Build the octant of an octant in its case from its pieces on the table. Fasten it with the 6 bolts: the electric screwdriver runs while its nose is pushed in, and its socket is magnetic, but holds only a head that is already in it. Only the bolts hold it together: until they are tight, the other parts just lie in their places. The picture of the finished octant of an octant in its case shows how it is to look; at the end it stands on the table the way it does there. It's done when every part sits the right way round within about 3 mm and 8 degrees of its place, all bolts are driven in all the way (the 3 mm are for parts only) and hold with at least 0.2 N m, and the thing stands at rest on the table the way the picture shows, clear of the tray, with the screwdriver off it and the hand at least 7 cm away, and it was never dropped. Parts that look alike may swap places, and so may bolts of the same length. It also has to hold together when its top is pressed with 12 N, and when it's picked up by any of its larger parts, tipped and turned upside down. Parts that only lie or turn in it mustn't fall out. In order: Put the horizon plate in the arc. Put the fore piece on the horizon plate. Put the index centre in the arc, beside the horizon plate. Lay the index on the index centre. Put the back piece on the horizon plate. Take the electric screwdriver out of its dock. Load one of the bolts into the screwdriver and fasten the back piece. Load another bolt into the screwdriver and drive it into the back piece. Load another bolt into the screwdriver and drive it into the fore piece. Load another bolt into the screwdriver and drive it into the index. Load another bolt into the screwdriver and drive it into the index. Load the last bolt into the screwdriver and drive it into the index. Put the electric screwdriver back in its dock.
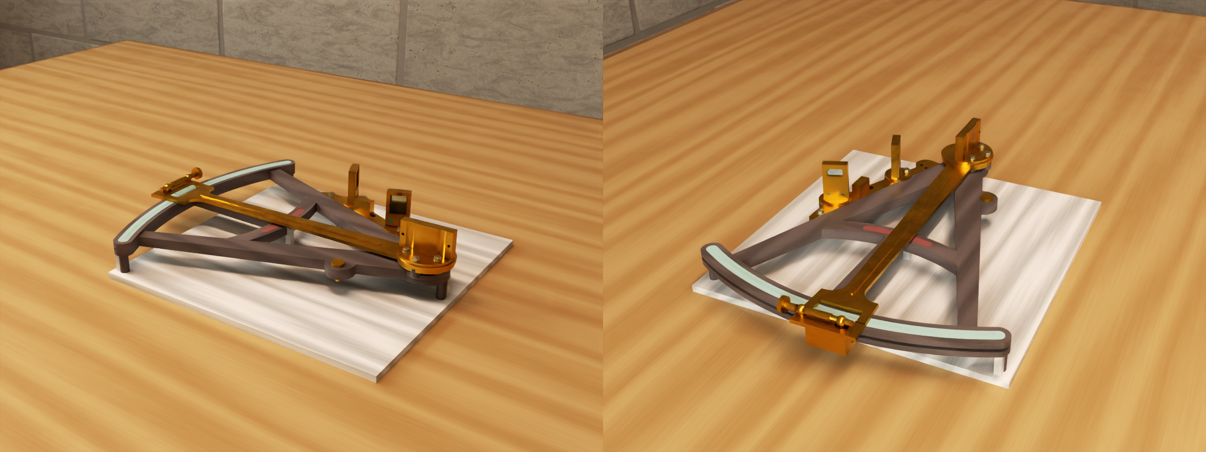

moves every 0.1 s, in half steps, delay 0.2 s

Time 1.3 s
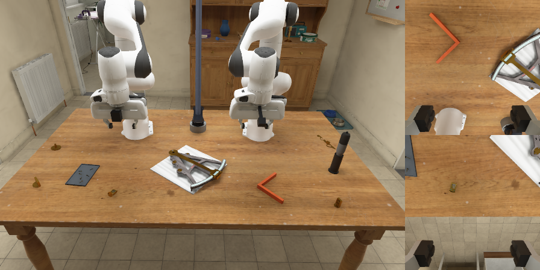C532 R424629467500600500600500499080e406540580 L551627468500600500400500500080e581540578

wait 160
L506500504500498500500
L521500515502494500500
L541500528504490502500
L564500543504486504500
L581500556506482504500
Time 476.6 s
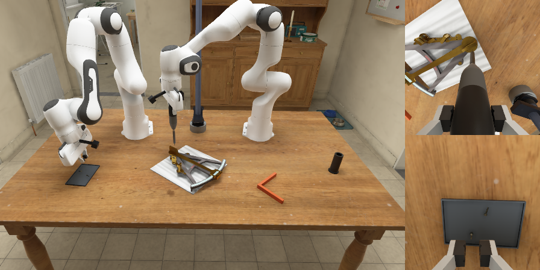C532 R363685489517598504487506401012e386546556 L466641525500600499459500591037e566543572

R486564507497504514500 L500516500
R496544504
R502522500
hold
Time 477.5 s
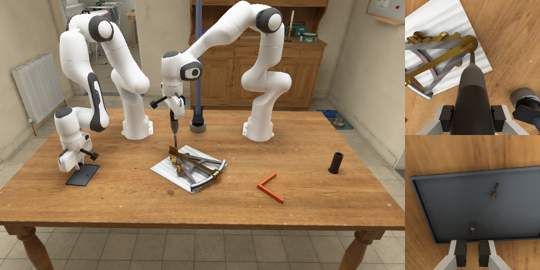C532 R356698492500600500481500402012e378552547 L467646525500600500458500591037e565543569

hold
hold
hold
hold
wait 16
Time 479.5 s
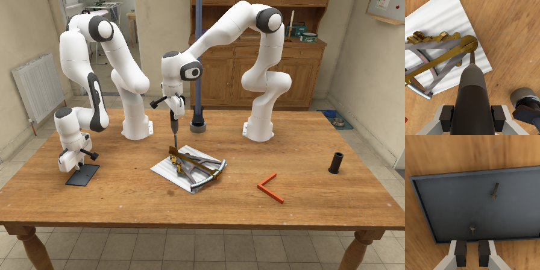C532 R356698492500600500481500402012e378552547 L467646525500600500458500591037e565543569

hold
hold
hold
hold
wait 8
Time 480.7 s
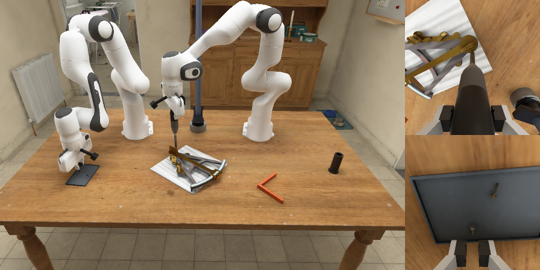C532 R356698492500600500481500402012e378552547 L467646525500600500458500591037e565543569

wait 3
L500500502500500502500
L502500502498500502500
L502502500
L500502500
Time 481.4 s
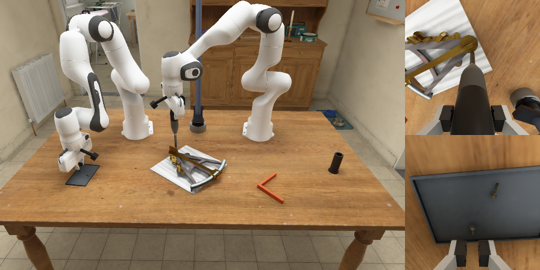C532 R356698492500600500481500402012e378552547 L467646525499600500458500591037e565543569

L500504500
L500502502
L500504500
hold
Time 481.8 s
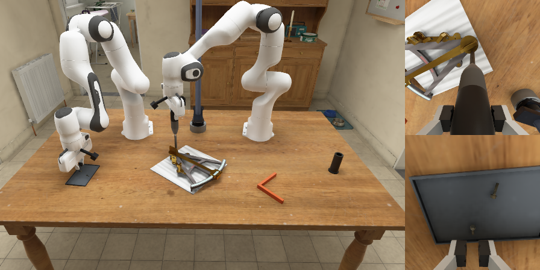C532 R356698492500600500481500402012e378552547 L467647525499600499458501591037e565543569

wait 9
L500500500
hold
L498502500
L498502502
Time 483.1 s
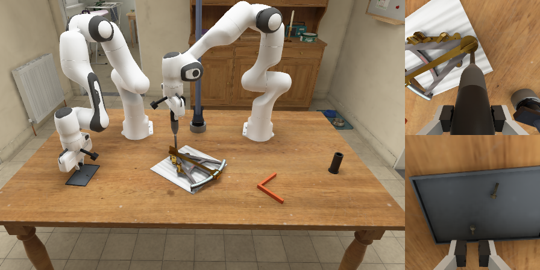C532 R356698492500600500481500402012e378552547 L467647525499600499458501591037e565543569

L502500502
hold
L502500500
L502500498
